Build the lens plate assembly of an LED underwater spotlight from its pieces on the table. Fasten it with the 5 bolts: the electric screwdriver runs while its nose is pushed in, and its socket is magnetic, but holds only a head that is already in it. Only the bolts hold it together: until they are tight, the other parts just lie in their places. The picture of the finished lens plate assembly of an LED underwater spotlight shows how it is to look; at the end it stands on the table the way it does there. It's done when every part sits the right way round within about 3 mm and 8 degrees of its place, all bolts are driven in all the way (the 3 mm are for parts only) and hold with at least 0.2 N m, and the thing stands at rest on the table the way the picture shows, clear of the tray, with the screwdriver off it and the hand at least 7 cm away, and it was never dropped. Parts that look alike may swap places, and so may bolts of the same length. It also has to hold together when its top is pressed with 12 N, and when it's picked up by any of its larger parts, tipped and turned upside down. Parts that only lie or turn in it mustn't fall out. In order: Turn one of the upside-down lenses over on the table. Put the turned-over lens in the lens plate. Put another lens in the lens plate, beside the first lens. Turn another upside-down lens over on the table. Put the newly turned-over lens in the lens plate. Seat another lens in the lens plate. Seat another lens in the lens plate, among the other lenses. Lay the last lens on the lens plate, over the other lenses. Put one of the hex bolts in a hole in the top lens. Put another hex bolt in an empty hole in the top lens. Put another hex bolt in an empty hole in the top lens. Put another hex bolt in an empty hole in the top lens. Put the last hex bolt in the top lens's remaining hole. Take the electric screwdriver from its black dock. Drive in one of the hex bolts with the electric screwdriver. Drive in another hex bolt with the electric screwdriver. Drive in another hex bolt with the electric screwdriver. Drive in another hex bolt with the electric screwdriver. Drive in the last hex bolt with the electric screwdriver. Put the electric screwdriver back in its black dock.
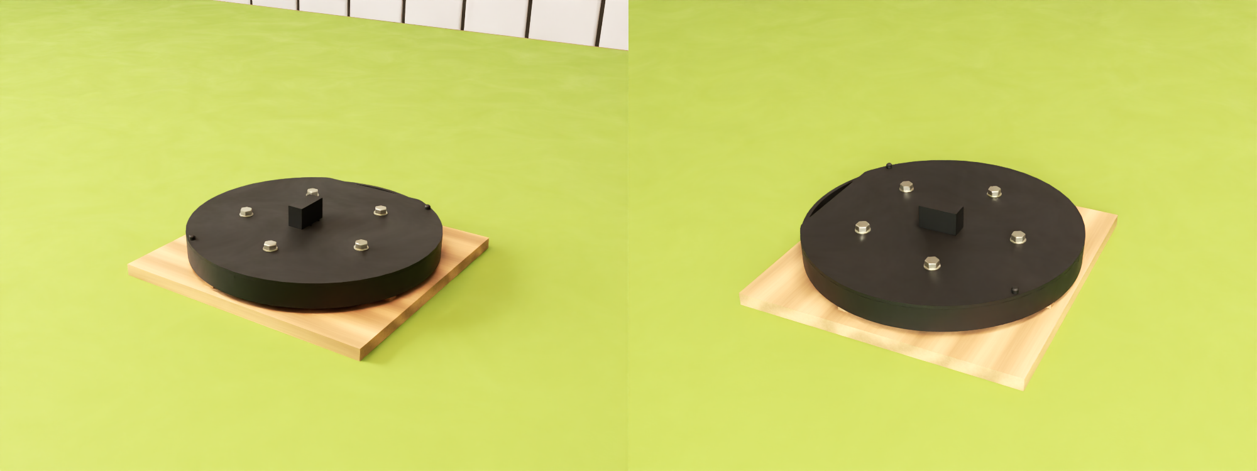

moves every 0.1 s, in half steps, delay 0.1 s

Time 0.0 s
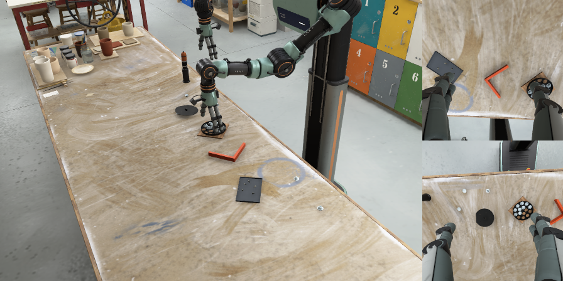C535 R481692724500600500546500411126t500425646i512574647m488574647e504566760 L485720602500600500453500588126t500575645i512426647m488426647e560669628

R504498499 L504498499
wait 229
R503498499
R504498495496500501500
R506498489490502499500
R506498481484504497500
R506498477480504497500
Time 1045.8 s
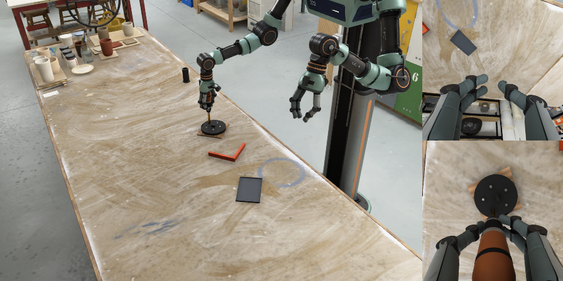C535 R480745681499600500438499422022t500479646i512518646m488518646e552666709 L563675533473593474562496422017t500518646i512484646m488484646e645662563

R504498525478500501500
R505500531472500501500
R506502534468500502500
R504504533468500502500
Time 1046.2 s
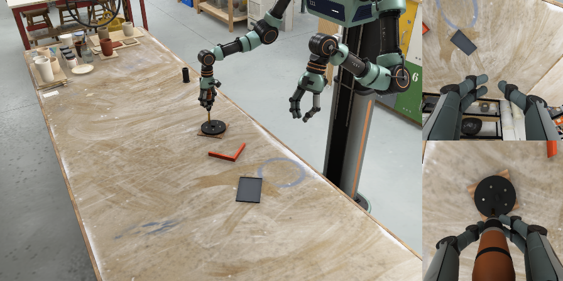C535 R481744685499599484438487423022t500479646i512518646m488519646e555668718 L563675533473593474562496422017t500518646i512484646m488484646e646662563

R504508533468500502500
R503508528470500501500
R504506525477500501500t500526488
R503504518483500501500
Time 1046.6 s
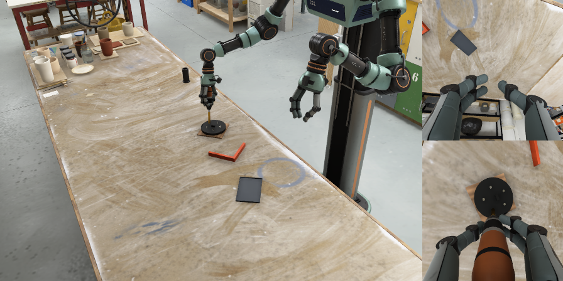C535 R481746690497593463438470428022t500479646i512518646m488519646e556667730 L563675533473593474562496422017t500518646i512484646m488484646e646662563

R503498509
R503494503
R502492501
R502490501
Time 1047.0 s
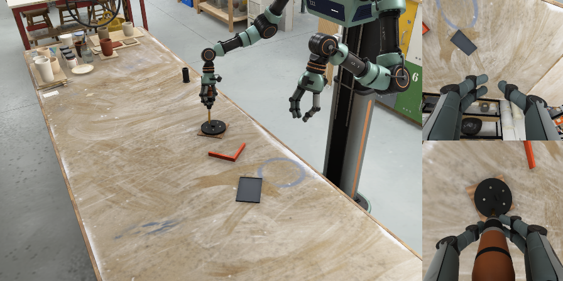C535 R481746692497591458438466429022t500479646i512518646m488518646e556666734 L563675533473593474562496422017t500518646i512484646m488484646e645662563

hold
hold
hold
hold
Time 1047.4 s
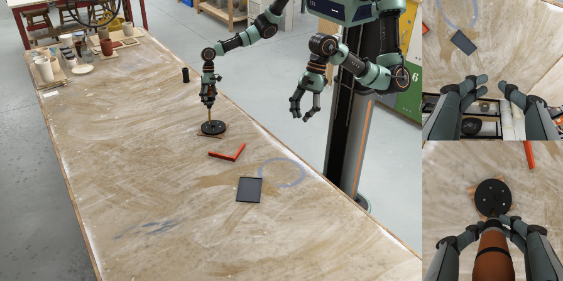C535 R481746692497591458438466429022t500479646i512518646m488518646e556666734 L563675533473593474562496422017t500518646i512484646m488484646e646662563

hold
hold
hold
hold
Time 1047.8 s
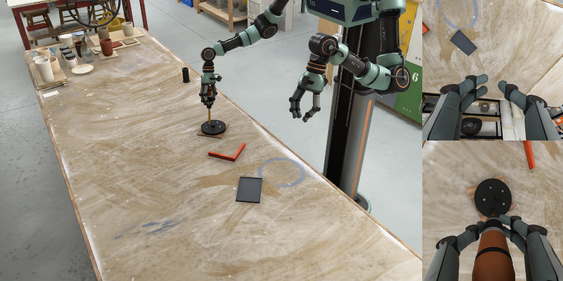C535 R481745692497591458438466429022t500479646i512518646m488518646e556666734 L563675533473593474562496422017t500518646i512484646m488484646e646662563

hold
hold
hold
hold
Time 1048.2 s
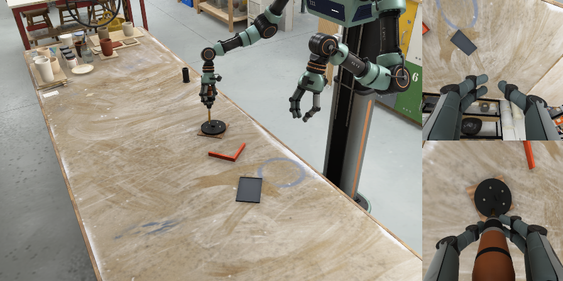C535 R481745692497591458438466429022t500479646i512518646m488518646e556666734 L563675533473593474562496422017t500518646i512484646m488484646e646662563

hold
hold
hold
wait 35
R503494499502500501500
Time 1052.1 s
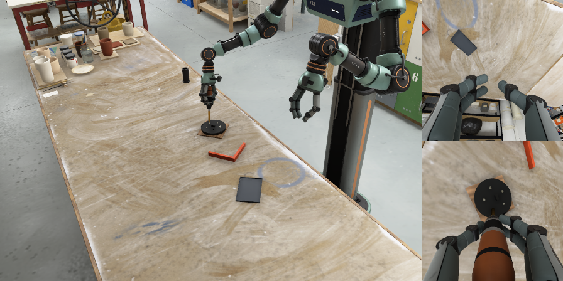C535 R481745692497591458438466429022t500479646i512518646m488518646e556666734 L563675533473593474562496422017t500518646i512484646m488484646e646662563

R501492496504500499500
R501488490509500499500
R501484485515500501500
R502482482517500499500
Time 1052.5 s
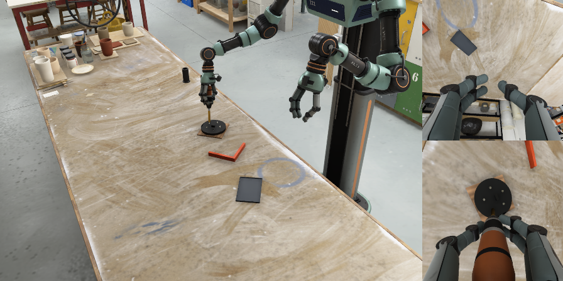C535 R481744691498593463438469428022t500479646i512518646m488518646e556666733 L563675533473593474562496422017t500518646i512484646m488484646e646662563

R502480482520500498500
R501478479520500498500
R502478475521500501500
R505478460522500499500
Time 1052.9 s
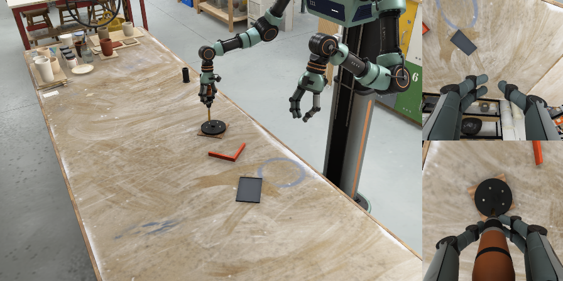C535 R481741687498597476438480424022t500479646i512518646m488518646e556667727 L563675533473593474562496422017t500518646i512484646m488484646e646662563

R510480438524500497500
R511484422526500498500
R515490416525500500500
R511494434519500500500
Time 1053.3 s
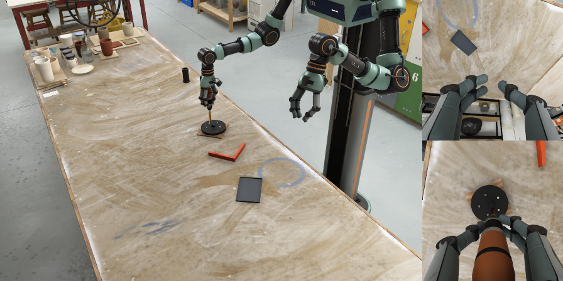C535 R482738674500600493438494422022t500479646i512518646m488518646e555668712 L563675533473593474562496422017t500518646i512484646m488484646e646662563

R507496458513500500500
R503496484
hold
hold
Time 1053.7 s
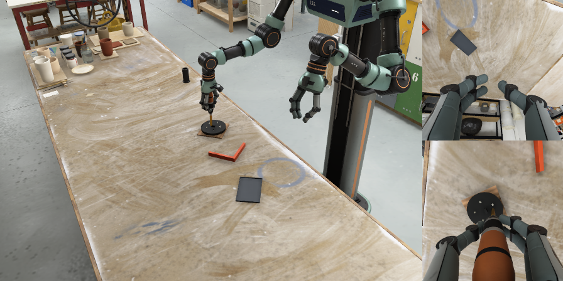C535 R483738666499600501437500422022t500479646i512518646m488518646e555666701 L563675533473593474562496422017t500518646i512484646m488484646e646662563

hold
hold
hold
hold
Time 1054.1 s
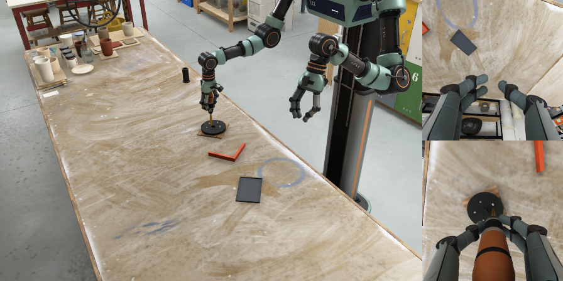C535 R483738666500600500437500422022t500479646i512518646m488518646e554666701 L563675533473593474562496422017t500518646i512484646m488484646e646662563

hold
hold
Ri500480491
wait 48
R504500499
R510504495
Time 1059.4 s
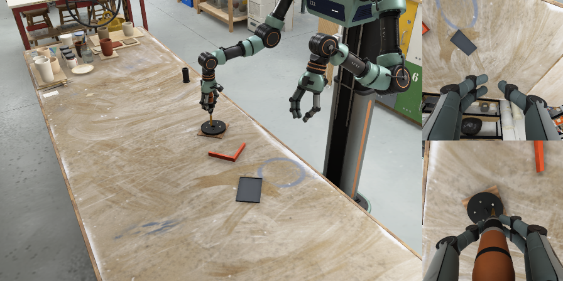C535 R483738666500600500438500422022t500479646i512518646m488518646e554666701 L563675533473593474562496422017t500518646i512484646m488484646e646662563

R513508492
R513508492501498498500
R508506494
R503504497
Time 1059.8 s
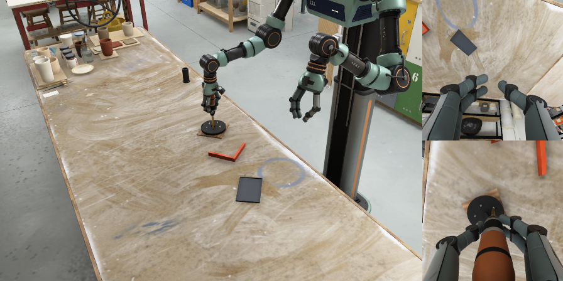C535 R486740665501600501438501421022t500479646i512518646m488518646e555666699 L563675533473593474562496422017t500518646i512484646m488484646e646662563

R502506501
R501506503
R501504504
R501504503
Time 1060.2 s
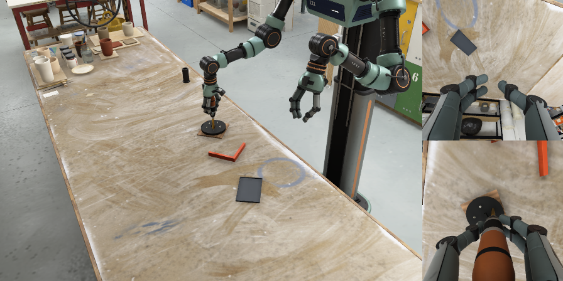C535 R485742664501600501438501421022t500479646i512518646m488518646e555666699 L563675533473593474562496422017t500518646i512484646m488484646e646662563

R501502503
hold
R501500503
hold
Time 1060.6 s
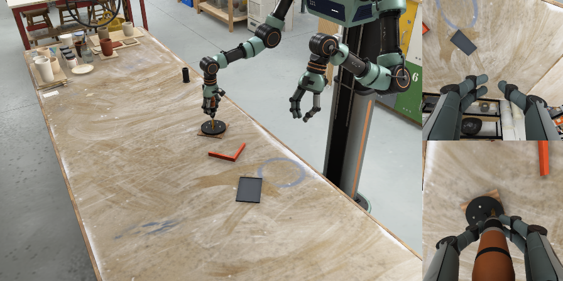C535 R485743664500600501438501421022t500479646i512518646m488518646e555666699 L563675533473593474562496422017t500518646i512484646m488484646e646662563

R499500502
R499502502
Ri500481492
R501504503
